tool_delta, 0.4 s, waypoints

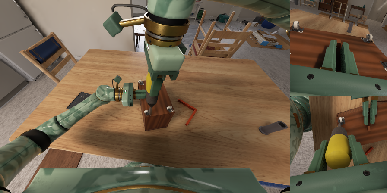R 20 198 180, -9 100 -1, -13 0 99, 37. L 16 369 285, 100 2 4, 4 0 -100, 10. Base. Head 0 54. Camera 563, 0 81 59, 100 0 0

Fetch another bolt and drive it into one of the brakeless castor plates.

R500501503500500500463 L499500500500500500500 B500500500 E500499
